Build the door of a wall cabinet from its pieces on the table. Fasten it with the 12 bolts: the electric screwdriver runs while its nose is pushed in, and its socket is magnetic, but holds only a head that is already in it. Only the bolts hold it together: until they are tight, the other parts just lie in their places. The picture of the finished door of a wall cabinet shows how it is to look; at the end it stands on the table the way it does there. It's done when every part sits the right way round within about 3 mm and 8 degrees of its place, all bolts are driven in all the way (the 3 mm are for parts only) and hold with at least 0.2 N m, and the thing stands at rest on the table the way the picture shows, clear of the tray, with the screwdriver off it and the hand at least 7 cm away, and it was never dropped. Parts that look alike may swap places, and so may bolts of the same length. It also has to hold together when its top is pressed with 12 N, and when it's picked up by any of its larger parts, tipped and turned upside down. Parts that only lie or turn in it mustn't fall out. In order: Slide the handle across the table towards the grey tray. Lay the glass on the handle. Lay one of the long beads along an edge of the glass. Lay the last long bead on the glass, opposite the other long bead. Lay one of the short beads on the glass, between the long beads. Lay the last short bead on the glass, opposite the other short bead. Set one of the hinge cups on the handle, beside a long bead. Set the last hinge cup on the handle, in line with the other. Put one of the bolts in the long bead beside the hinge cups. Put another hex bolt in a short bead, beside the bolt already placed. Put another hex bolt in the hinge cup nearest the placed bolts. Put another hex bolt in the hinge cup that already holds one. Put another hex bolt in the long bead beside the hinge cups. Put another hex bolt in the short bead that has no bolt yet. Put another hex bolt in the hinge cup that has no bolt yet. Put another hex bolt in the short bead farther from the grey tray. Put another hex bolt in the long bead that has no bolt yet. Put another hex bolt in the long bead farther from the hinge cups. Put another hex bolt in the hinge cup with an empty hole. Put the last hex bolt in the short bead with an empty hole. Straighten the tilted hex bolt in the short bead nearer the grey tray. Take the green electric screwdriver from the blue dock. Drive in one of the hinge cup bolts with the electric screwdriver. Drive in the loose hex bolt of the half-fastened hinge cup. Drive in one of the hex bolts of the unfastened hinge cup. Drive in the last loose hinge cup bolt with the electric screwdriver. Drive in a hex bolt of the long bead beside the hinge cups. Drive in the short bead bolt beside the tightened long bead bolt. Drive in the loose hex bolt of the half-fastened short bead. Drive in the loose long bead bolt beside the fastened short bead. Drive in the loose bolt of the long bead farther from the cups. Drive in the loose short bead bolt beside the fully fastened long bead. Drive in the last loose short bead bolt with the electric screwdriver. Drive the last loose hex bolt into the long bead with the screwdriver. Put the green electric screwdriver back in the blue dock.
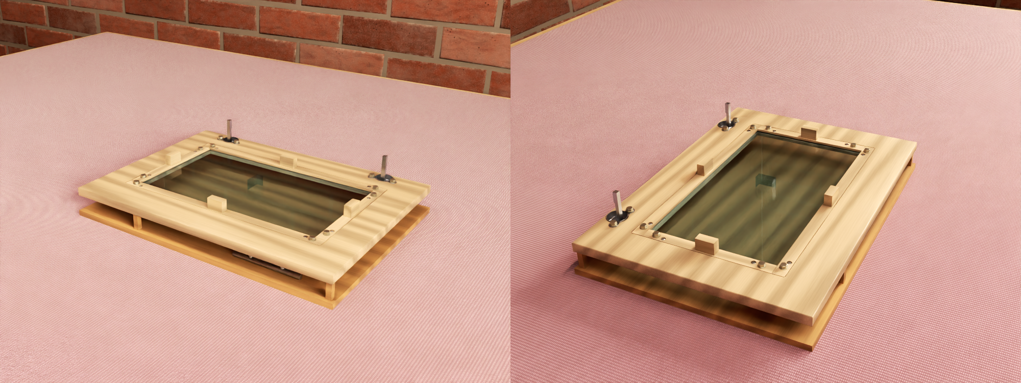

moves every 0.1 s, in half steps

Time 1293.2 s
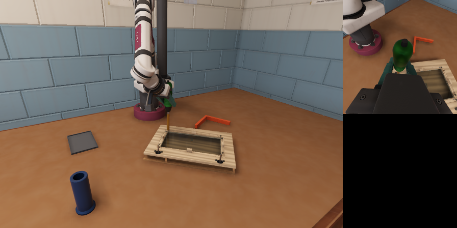C524 R498570429532566568591499459031

R498506500
R498506500
hold
R500504502
hold
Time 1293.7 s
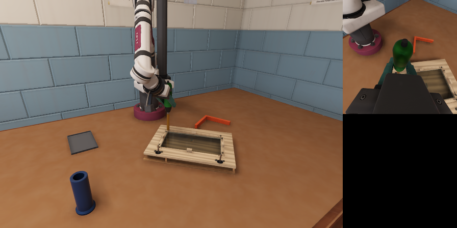C524 R498570429532566568591499459031

R500504502
hold
hold
hold
R498506500
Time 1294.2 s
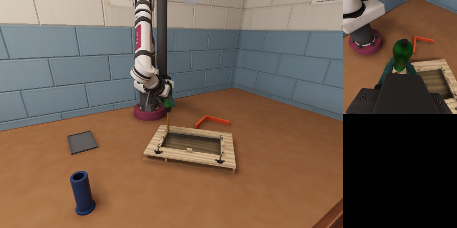C524 R498570430532566568591499459031

hold
hold
hold
hold
hold
